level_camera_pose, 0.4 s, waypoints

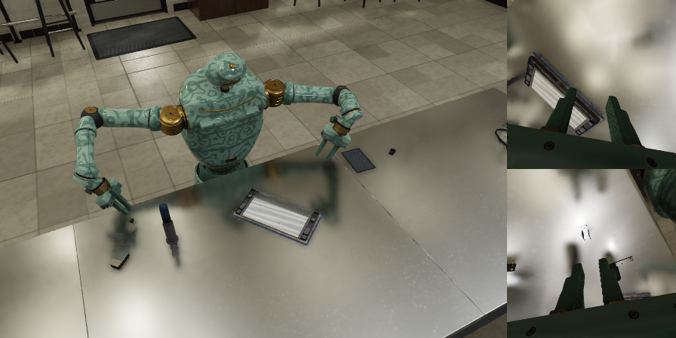R -524 1112 970, 50 87 -5, 9 0 100, 21. L 269 1037 1184, -46 86 -21, 89 44 -14, 40. Base. Camera 1192, -2 68 73, 100 2 0
R369778493550587495509500600021 L567759546454586479589544486040 B500500500

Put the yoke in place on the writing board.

R370793492550587496508500600021
